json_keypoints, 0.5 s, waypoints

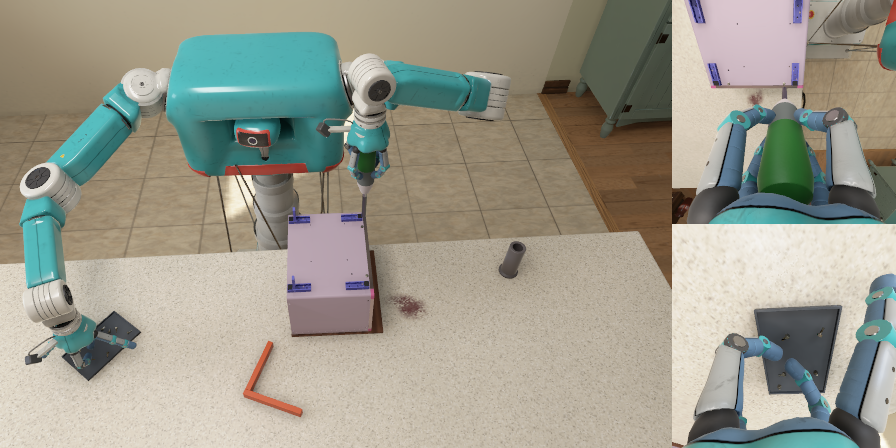R 581 -379 33, -1 1 -100, -100 -6 0, 9, tips 0 -11 111, 96 0 108, 0 11 111, -95 0 110. L 361 242 350, -1 0 -100, -71 -70 1, 29, tips 0 23 122, 21 0 123, 0 -19 122, -21 0 122. Base. Camera 1139 148 1088, -65 2 -76, 5 100 -1
{"right": {"points": [581.9, -380.2, 153.0, 595.6, -378.4, 32.9, 567.0, -380.2, 33.1], "thumb": [0.0, -11.4, 111.2], "index": [96.0, 0.0, 108.5], "middle": [0.0, 10.7, 111.2], "ring": [-94.7, 0.0, 110.0]}, "left": {"points": [361.8, 242.2, 470.1, 343.8, 224.5, 350.2, 378.5, 259.0, 349.9], "thumb": [0.0, 23.3, 122.1], "index": [21.4, 0.0, 122.7], "middle": [0.0, -19.0, 122.2], "ring": [-21.4, 0.0, 122.4]}, "base": [0.0, 0.0, 0.000]}

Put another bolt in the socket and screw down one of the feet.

{"right": {"points": [584.8, -381.7, 137.8, 598.8, -378.7, 17.8, 570.2, -384.6, 17.8], "thumb": [0.0, -11.6, 111.2], "index": [96.6, 0.0, 108.0], "middle": [0.0, 11.0, 111.4], "ring": [-97.4, 0.0, 107.5]}, "left": {"points": [361.7, 242.1, 471.3, 348.8, 229.6, 351.4, 373.1, 253.7, 351.2], "thumb": [0.0, -0.6, 108.2], "index": [-17.7, -6.0, 91.8], "middle": [-2.0, 18.5, 93.2], "ring": [17.6, -6.0, 92.4]}}
